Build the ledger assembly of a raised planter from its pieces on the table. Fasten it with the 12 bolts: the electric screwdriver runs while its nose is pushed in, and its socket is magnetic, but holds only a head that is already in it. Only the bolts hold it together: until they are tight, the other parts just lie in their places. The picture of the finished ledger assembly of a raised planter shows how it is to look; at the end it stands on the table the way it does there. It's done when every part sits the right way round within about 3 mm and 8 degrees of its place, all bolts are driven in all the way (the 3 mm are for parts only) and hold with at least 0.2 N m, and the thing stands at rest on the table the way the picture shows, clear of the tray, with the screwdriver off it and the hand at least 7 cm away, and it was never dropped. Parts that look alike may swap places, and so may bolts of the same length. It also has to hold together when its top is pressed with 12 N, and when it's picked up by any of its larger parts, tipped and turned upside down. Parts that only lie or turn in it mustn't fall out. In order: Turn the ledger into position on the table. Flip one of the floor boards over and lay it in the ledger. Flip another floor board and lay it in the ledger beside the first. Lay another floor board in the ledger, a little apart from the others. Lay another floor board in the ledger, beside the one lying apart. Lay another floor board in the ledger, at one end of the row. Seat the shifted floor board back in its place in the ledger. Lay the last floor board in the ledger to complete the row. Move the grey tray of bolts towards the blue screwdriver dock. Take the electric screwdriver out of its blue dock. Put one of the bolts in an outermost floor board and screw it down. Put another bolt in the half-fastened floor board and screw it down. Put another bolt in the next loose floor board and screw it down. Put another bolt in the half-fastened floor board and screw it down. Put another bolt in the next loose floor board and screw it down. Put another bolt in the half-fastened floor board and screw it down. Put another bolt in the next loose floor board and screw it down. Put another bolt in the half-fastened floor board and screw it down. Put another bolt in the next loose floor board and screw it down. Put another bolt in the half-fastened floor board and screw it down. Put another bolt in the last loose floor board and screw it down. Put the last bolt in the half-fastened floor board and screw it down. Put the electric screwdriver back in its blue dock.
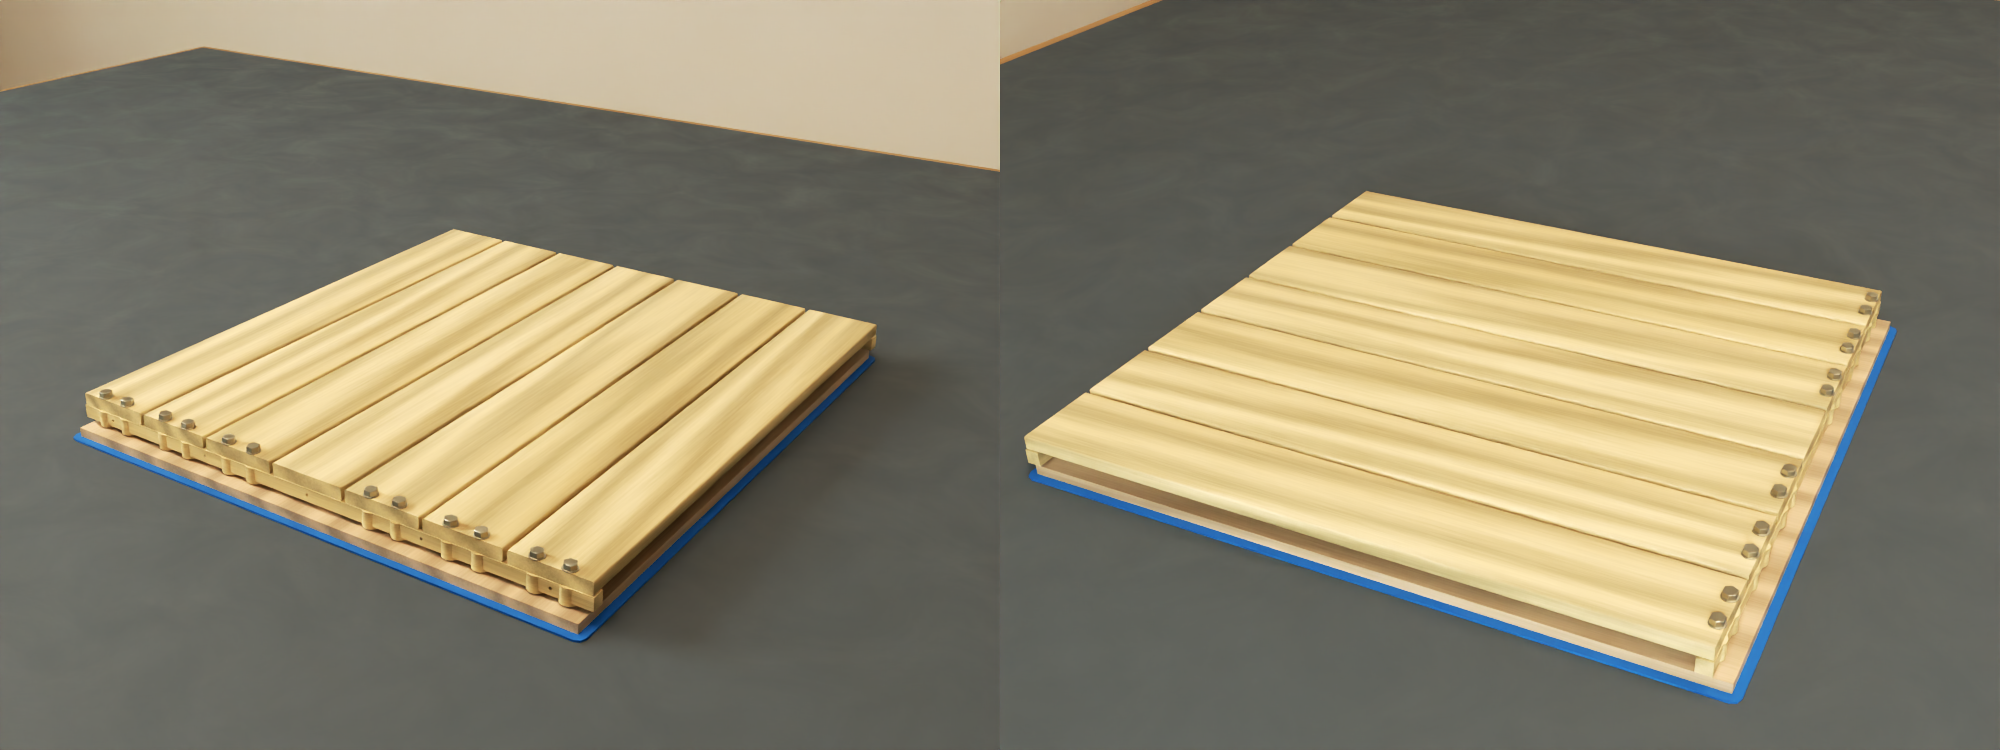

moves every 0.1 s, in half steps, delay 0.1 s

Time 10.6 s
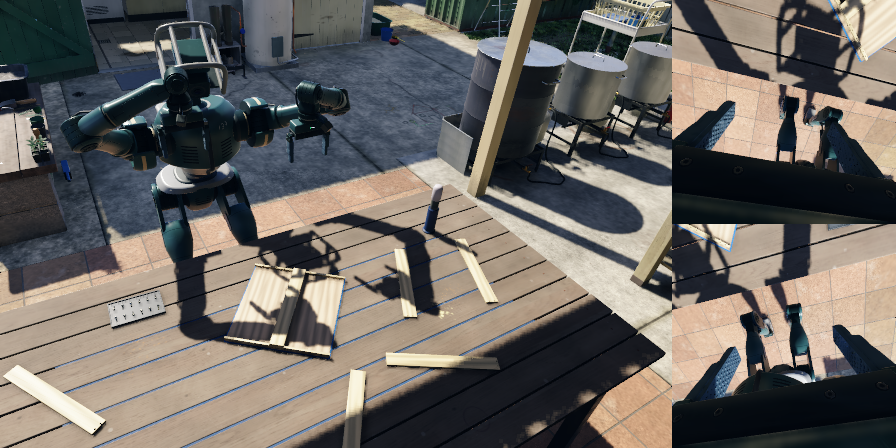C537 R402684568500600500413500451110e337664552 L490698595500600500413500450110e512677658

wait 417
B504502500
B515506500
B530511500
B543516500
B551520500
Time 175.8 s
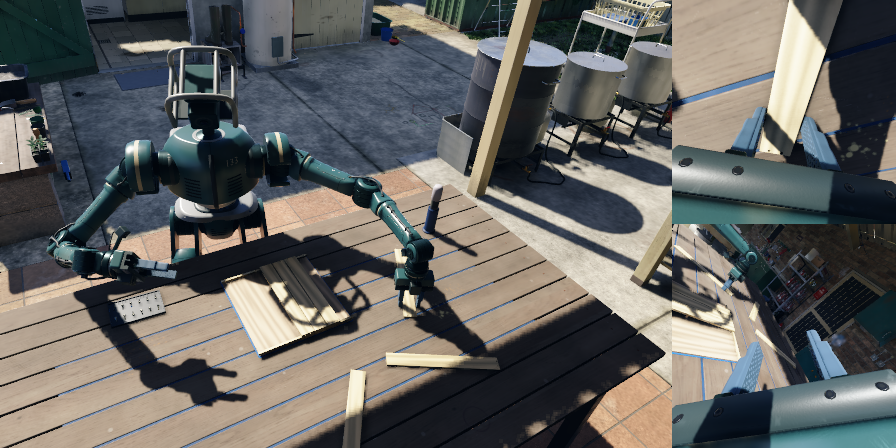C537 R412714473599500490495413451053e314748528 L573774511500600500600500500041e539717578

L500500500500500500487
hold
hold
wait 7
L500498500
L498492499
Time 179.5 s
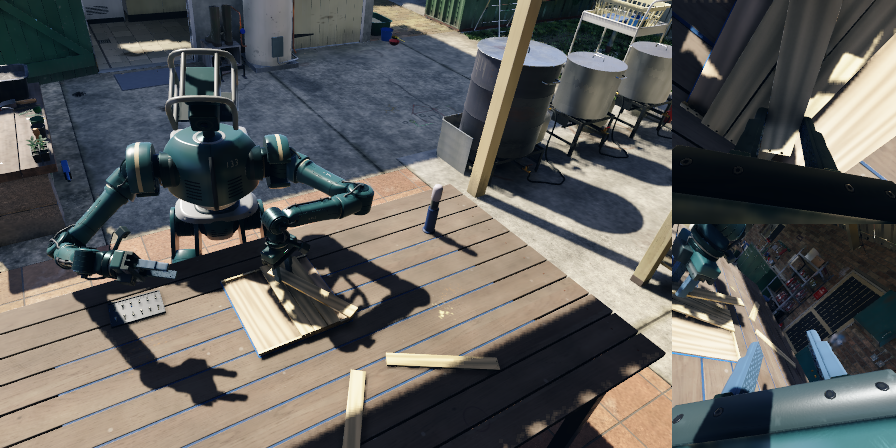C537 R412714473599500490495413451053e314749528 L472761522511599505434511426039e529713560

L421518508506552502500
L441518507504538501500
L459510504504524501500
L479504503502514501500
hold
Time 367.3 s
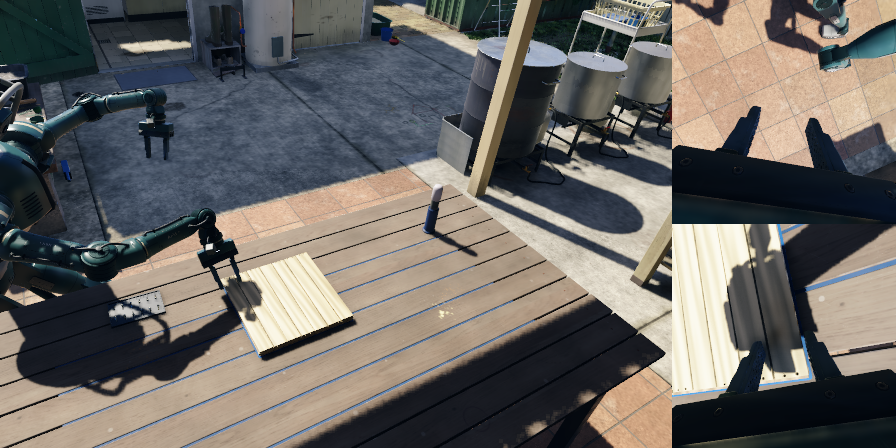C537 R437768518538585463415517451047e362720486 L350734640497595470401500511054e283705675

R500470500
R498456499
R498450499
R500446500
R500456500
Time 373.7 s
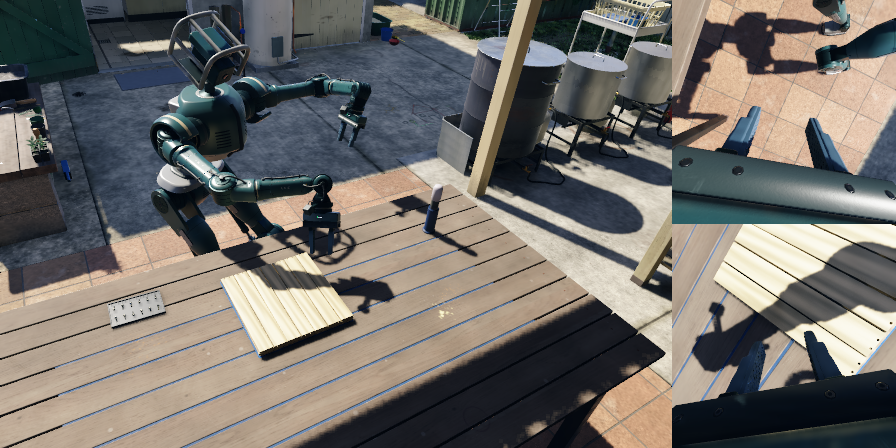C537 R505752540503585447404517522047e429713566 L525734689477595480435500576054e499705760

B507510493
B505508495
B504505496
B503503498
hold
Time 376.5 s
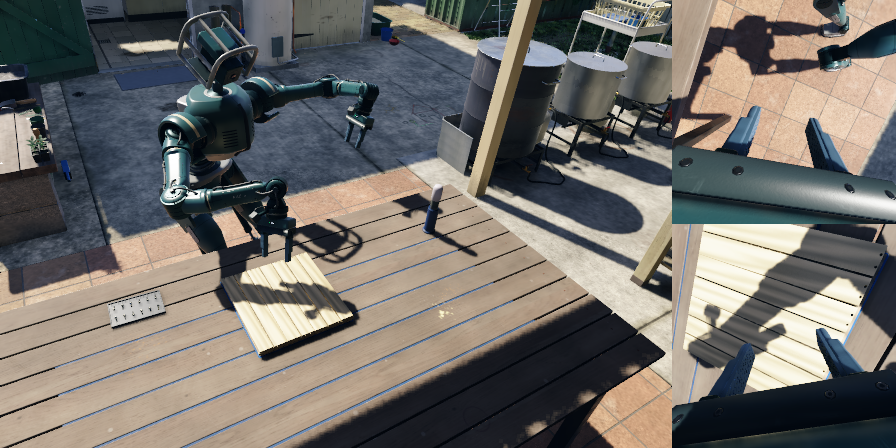C537 R466749526502592462414521547075e389716548 L530734688477595481436500577054e505705760

R406504468512516495500
R407504470511516496506
R406504468511516496500
R409506471511516496506
R406506471513516498500
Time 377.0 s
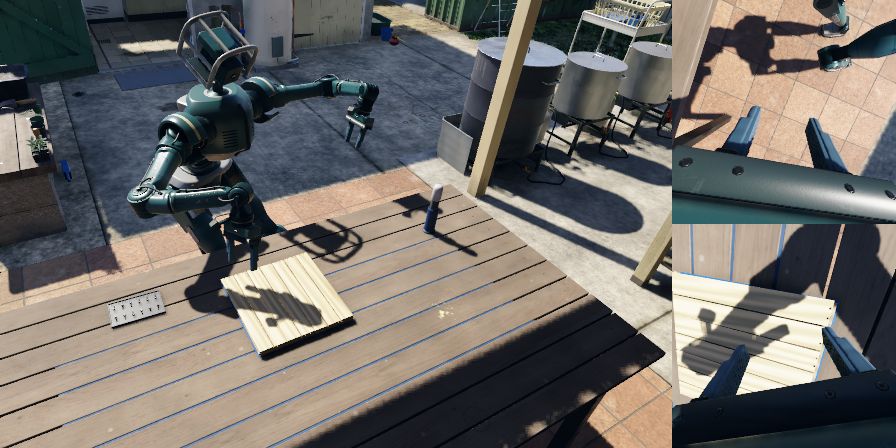C537 R444750519501596470422520559086e370714547 L530734688477595481436500577054e505705760

R404510470513516498505
R407512467511516496500
R408514468511516496506
R406514468513516498500
R404516470511516499505
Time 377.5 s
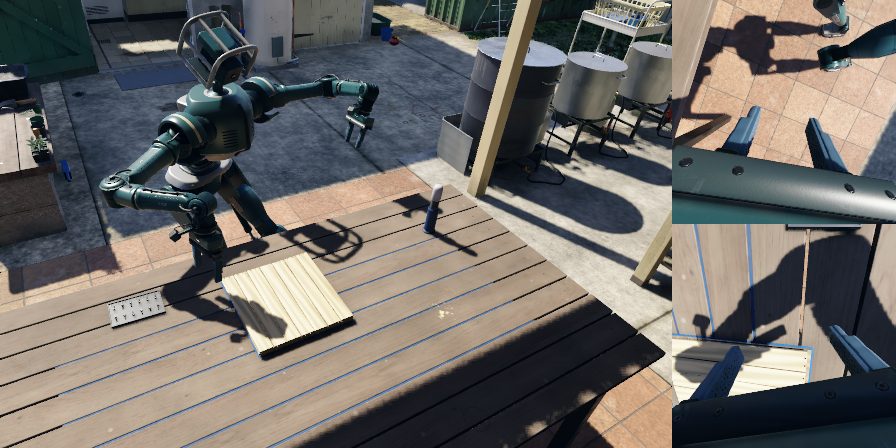C537 R420753511501598480432515572104e350709552 L530734688477595481436500577054e505705760

R407518470511516499500
R409520471511516499500
R407520470511516499500
R409522471510516498500
R411524471510516498500
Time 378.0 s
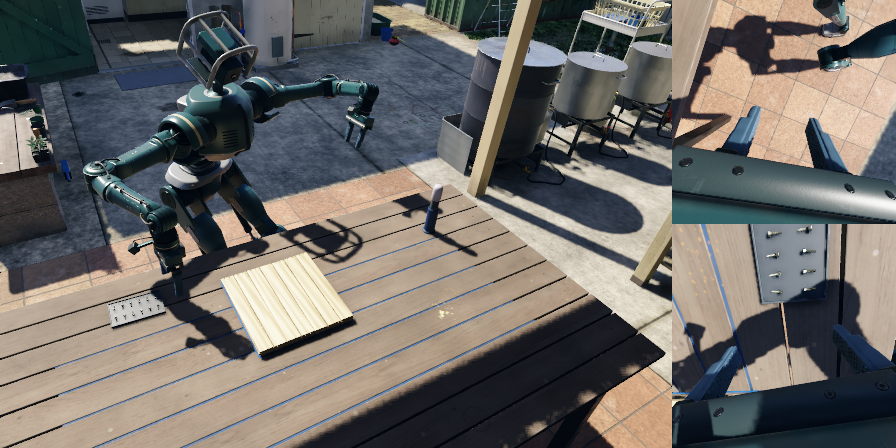C537 R395758503500600491443508582109e338702558 L530734688477595481436500577054e505705760

R417524473510514501500
R427522477509512502500
R443518483507510501500
R460512489503508500500
R474508493
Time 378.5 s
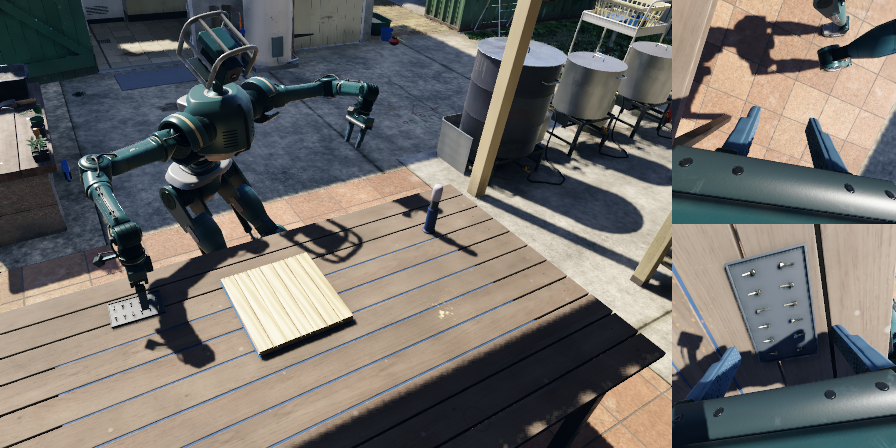C537 R375763497500600499454501589109e334700561 L530734688477595481436500577054e505705760

R490502496502502501500
R498500499
R502500501500500500500
hold
hold
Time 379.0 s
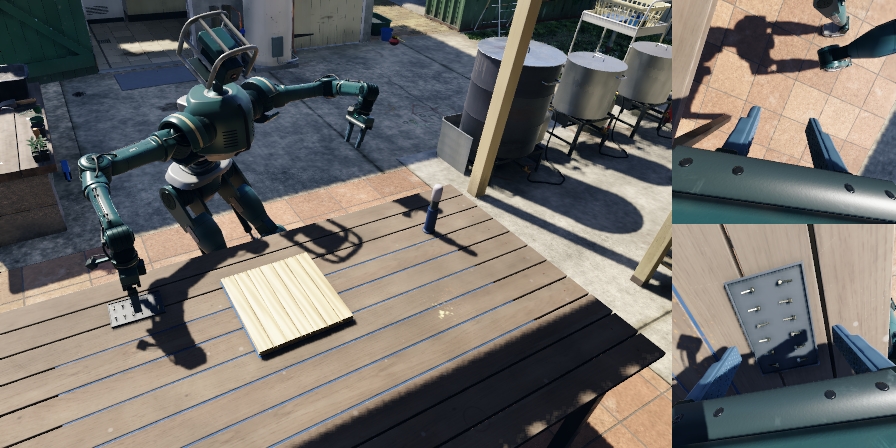C537 R372764496500600500455500590109e334699561 L530734688477595481436500577054e505705760

hold
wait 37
R500506497
R500514494
R500526494
R499534492500498500500
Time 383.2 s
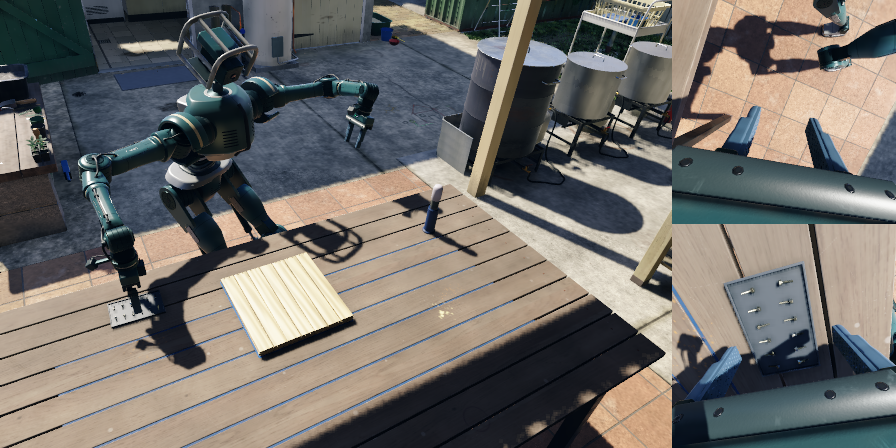C537 R372766496500600500456500590109e334700561 L530734688477595481436500577054e505705760

R499534492
R500526494
R498514499
hold
hold
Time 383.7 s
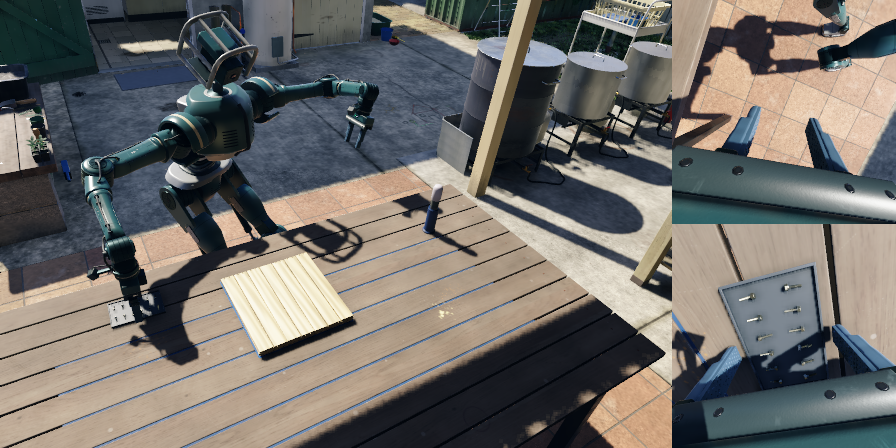C537 R371773494500600500455500589109e336701559 L530734688477595481436500577054e505705760

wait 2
R501500498
R501504498
R500508500
R500510500
R500508500
R500508500
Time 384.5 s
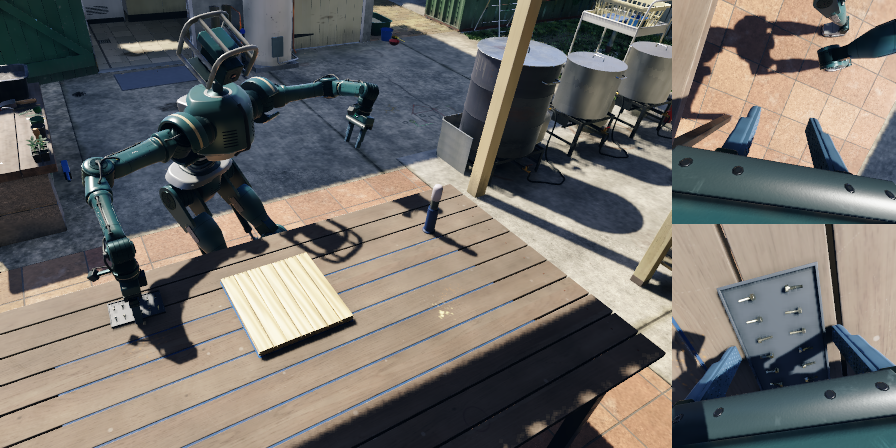C537 R371774494500600500455500589109e336702559 L530734688477595481436500577054e505705760

R500508500
R500508500
R500500500
hold
hold
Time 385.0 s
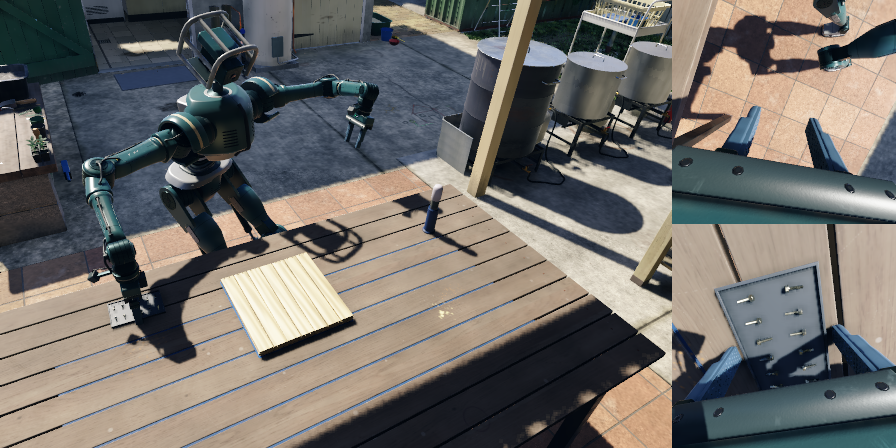C537 R371775494500600500455500589109e336702559 L530734688477595481436500577054e505705760

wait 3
R500500500500500500490
R500498500
R500498500500500500481
hold
hold
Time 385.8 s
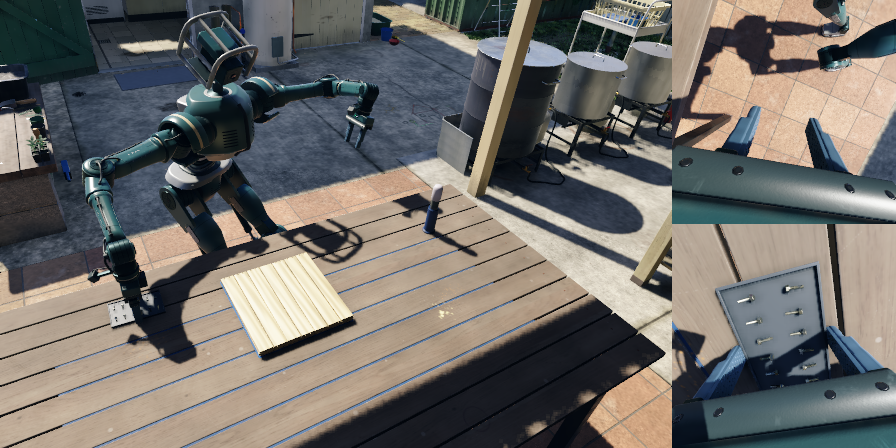C537 R371775494500600500455500589096e336702559 L530734688477595481436500577054e505705760

hold
R500498500500500500490
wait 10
R500494500
R500488500
R500480500
R500466500
R502450501
R503444503
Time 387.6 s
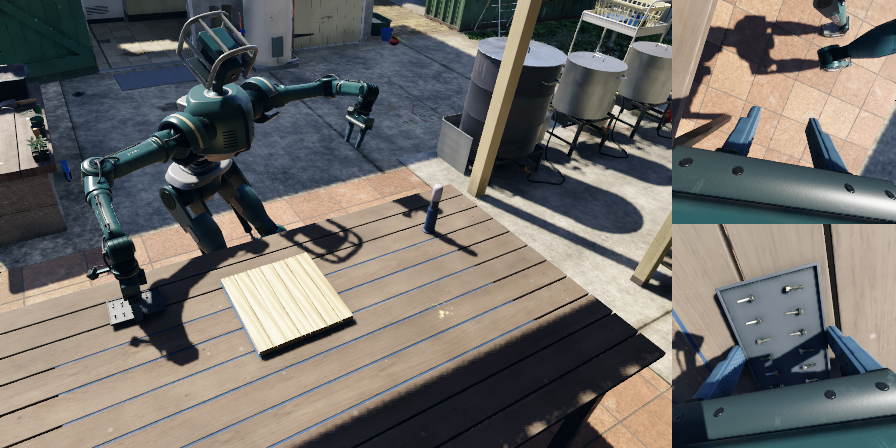C537 R371770494500600500455500589096e336701560 L530734688477595481436500577054e505705760

R506442505
R513446509500498500500
R525452517498496499500
R540460527498494499500
R554468536500494500500
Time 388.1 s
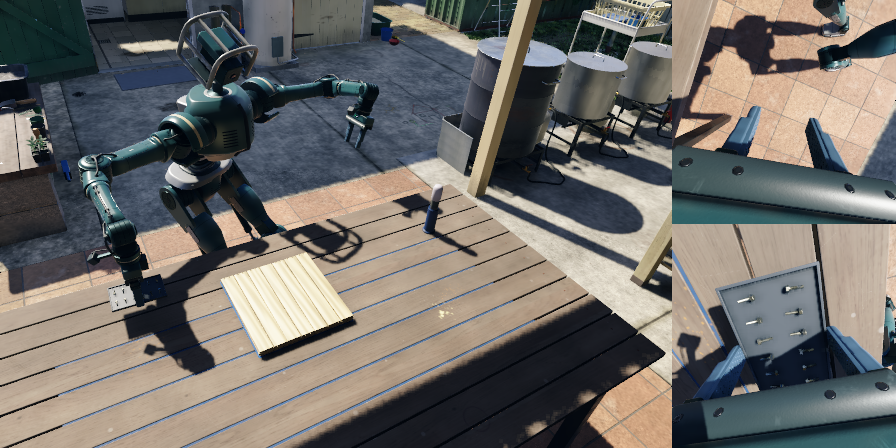C537 R375759497500600499453500588096e334700561 L530734688477595481436500577054e505705760

R562474541500494500500
R565478544500492500500
R567480545500492500500
R568480543501492498500
R568482543501492498500
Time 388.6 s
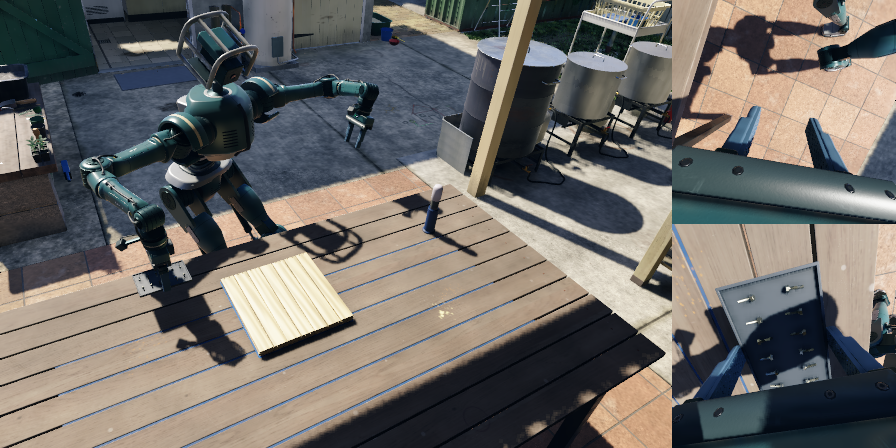C537 R393754508500600500447500585096e337701559 L530734688477595481436500577054e505705760

R568482546500492500500
R567484545500492500500
R565484544500492500500
R567486545500490500500
R568486546500490500500
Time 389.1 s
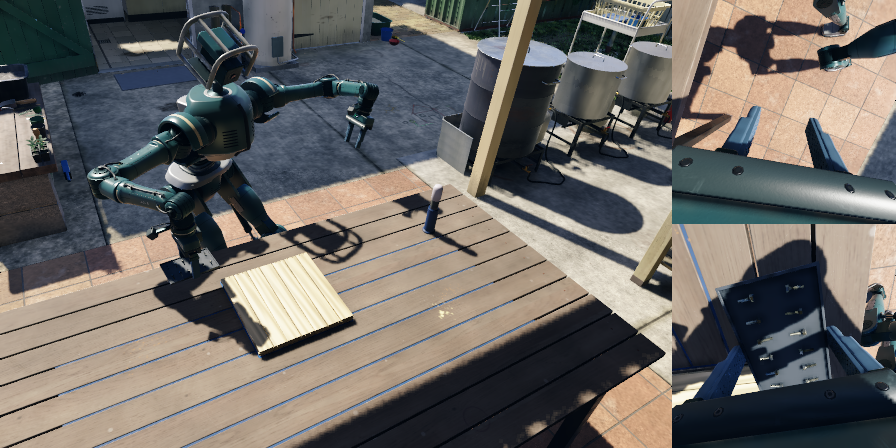C537 R411751520499600499441500581096e345706554 L530734688477595481436500577054e505705760

R570486548501492498500
R568486546501492498500
R567488545498492499500
R568490546498492499500e556518485
R567492545500492500500
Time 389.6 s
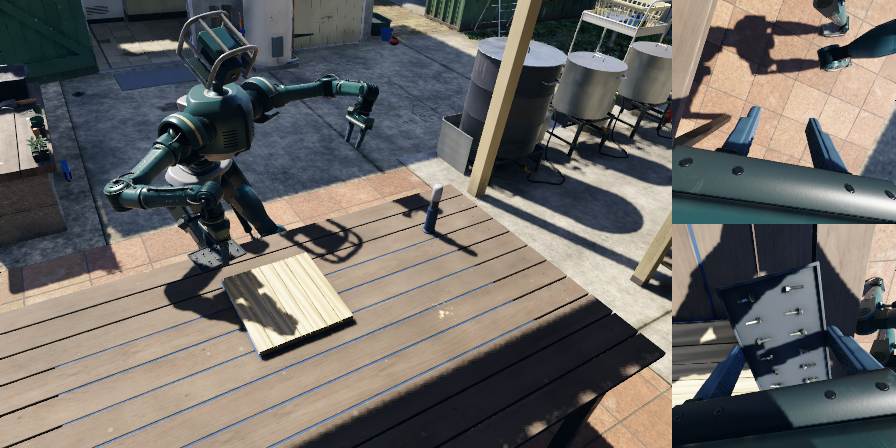C537 R427749530500600499436501577096e355712550 L530734688477595481436500577054e505705760

R570494545501492498500
R568494546500492500500
R568494546500492500500e568512492
R568492546500490500500
R570494548501490498500e564496497
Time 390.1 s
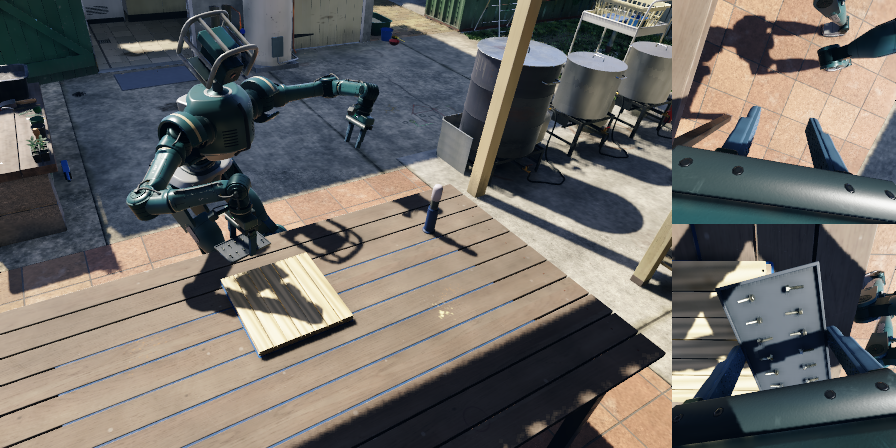C537 R447749543500600500430500571096e375717547 L530734688477595481436500577054e505705760

R569496549501492498500e562488498
R566498546498492499500e560484501
R567500545498492499500
R568498543500492500500
R567502542500492500500
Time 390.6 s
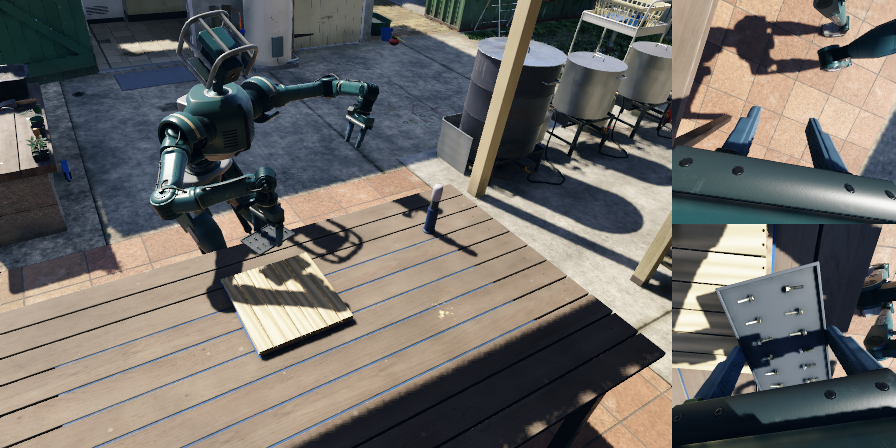C537 R465750555500600500425500566096e393716548 L530734688477595481436500577054e505705760

R568502543501492498500
R567502545501492498500e565498520
R566502546500492500500
R566502546498492499500
R566504546498492499500
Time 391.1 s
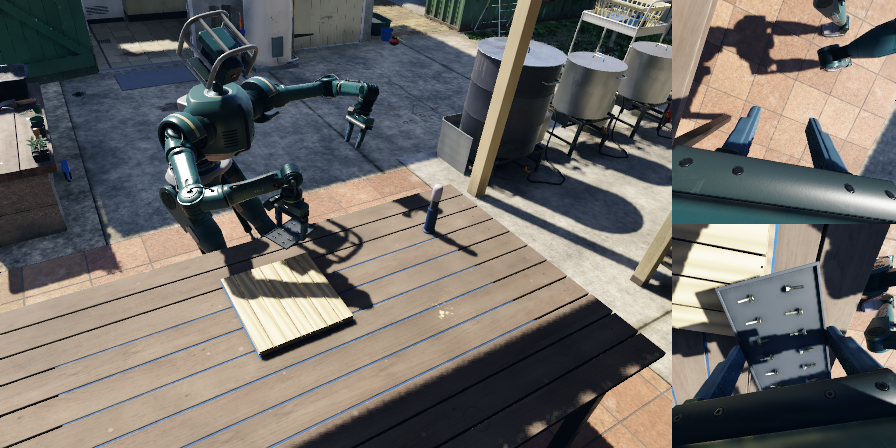C537 R481752565500600500421500561096e407716553 L530734688477595481436500577054e505705760

R565504544500492500500
R566506546500492500500
R567508545500492497500
R567510545500492497500
R565508544500492500500
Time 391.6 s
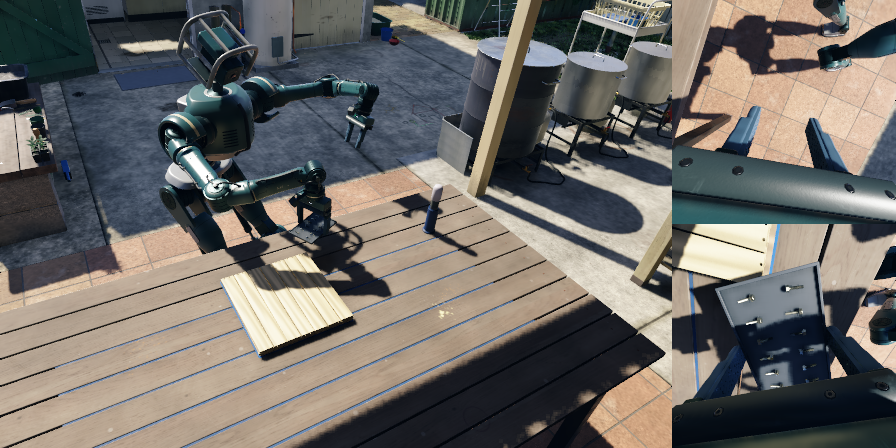C537 R498756577501600500416500555096e424717562 L530734688477595481436500577054e505705760

R567508545500492500500e561488555
R562508541498492499500
R555508537498494499500
R543506530500494500500
R530502521
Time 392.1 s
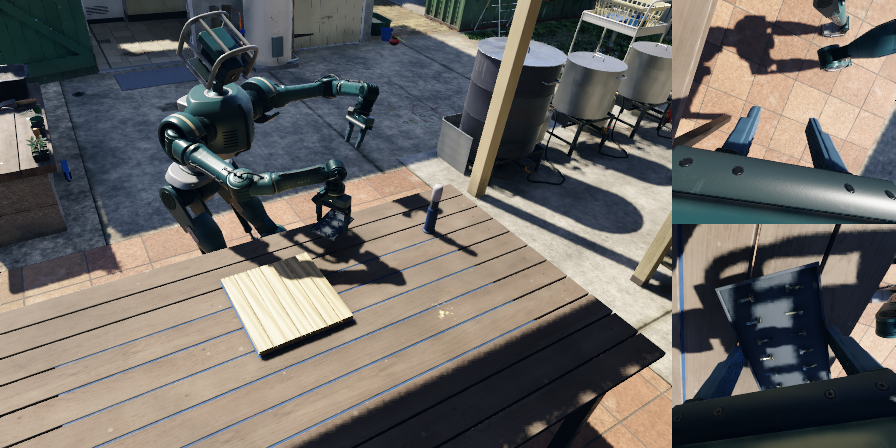C537 R515760588500600500413500549096e441715579 L530734688477595481436500577054e505705760

R519498511
hold
hold
hold
hold
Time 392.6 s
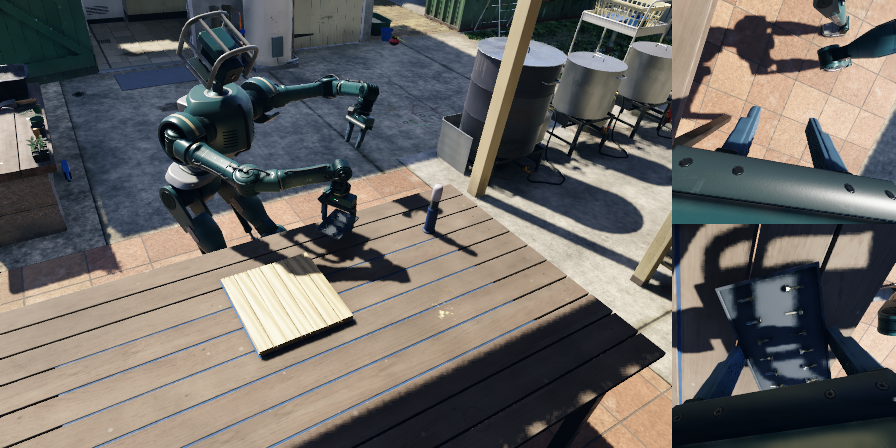C537 R518760589500600500413500548096e443714582 L530734688477595481436500577054e505705760

R499496502
R499502502
R500510500
R500522500
R502532501
R499536502
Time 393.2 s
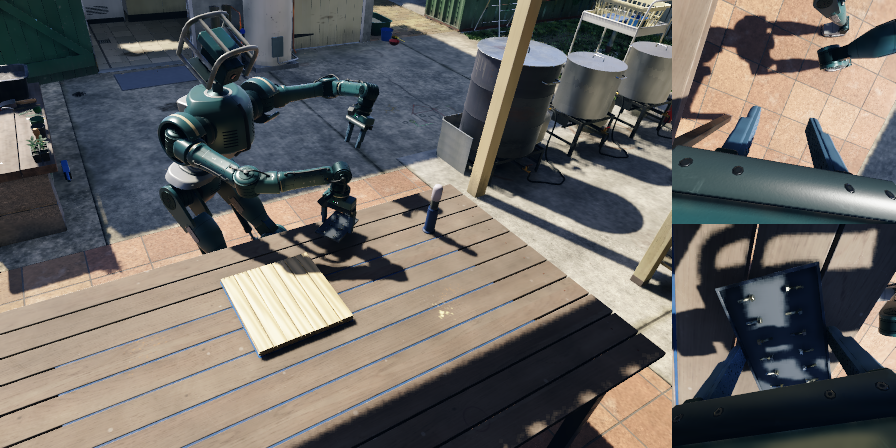C537 R518764589500600500413500549096e443716582 L530734688477595481436500577054e505705760

R499534502
R499526502
R499514502
R500502500
hold
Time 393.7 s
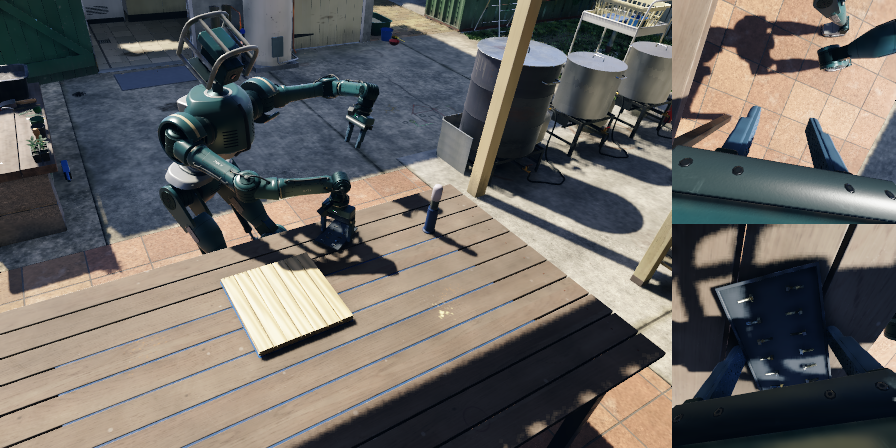C537 R518773590500600500413500548096e442721583 L530734688477595481436500577054e505705760

hold
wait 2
R499498502
R500500500e498496496
R500502500
R500500497
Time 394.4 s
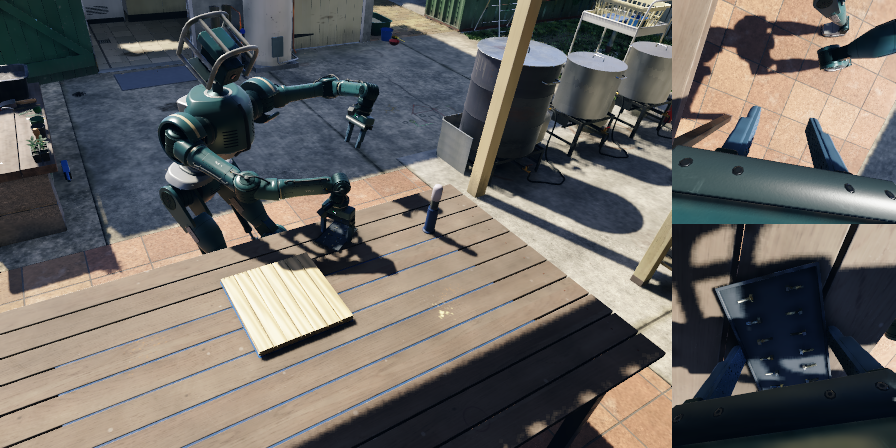C537 R518774590500600500412500548096e442721583 L530734688477595481436500577054e505705760

R500500500
R500504500
R500494500
hold
hold
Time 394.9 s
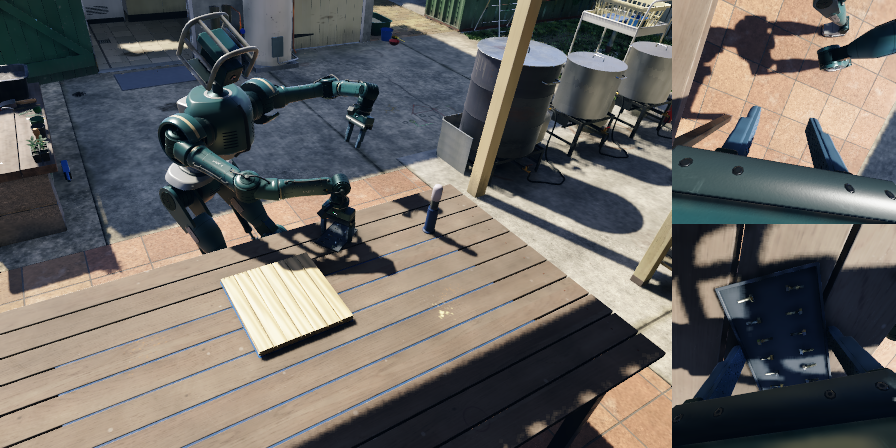C537 R518775590500600500413500548096e443721583 L530734688477595481436500577054e505706760

hold
hold
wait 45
R499498502500500500514
hold
hold
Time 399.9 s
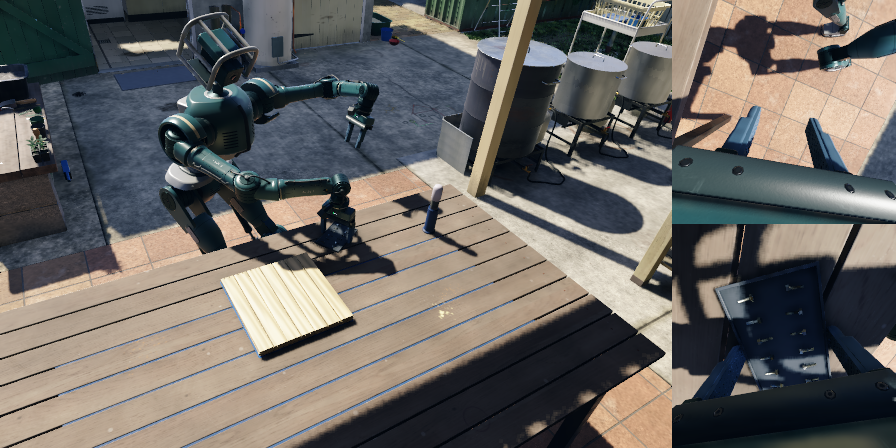C537 R518774590500600500412500548106e443721583 L530734688477595481436500577054e505706760

L500500500
hold
R498498499
R498490499
R500474500
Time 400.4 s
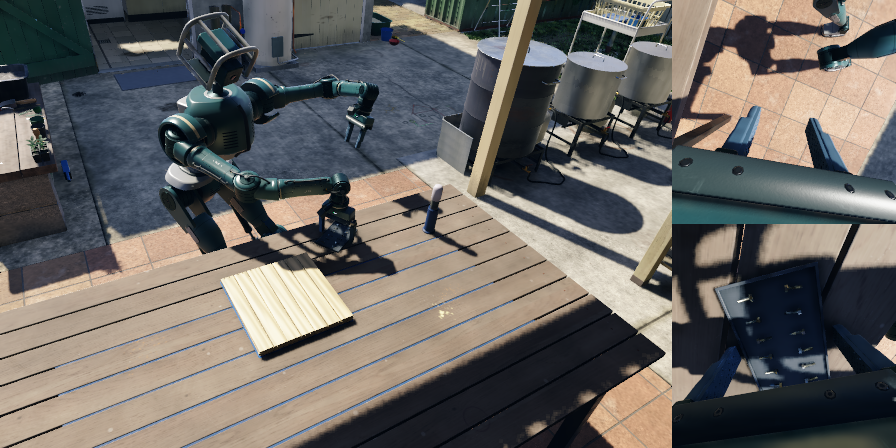C537 R517774590500600500412500548110e443721582 L530734688477595481436500577054e505706760

R500460500
R498444499498498499500
R491434498498494499500
R483428496500484500500
R470426492502474501500
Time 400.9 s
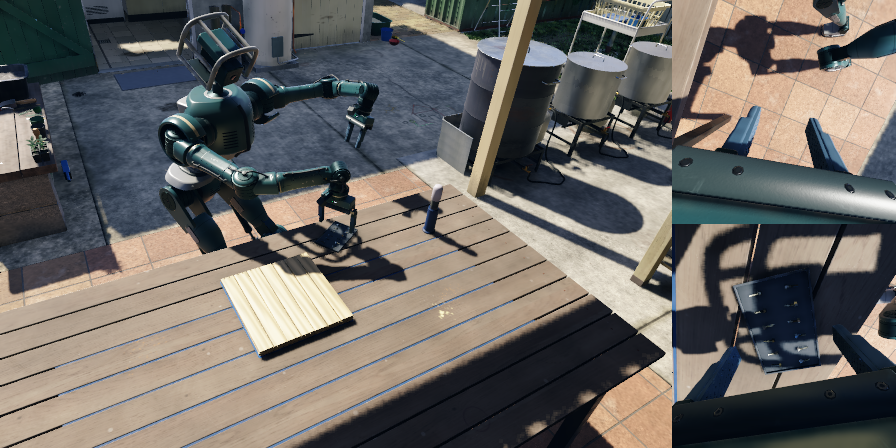C537 R516759589501600499410501544110e442715579 L530734688477595481436500577054e505706760

R455428488502460501500
R443430483500450500500e460470449
R433434479500442500500e449460443
R429438478500438500500e444446443 Le500502500
R432450481500442503500e443444450
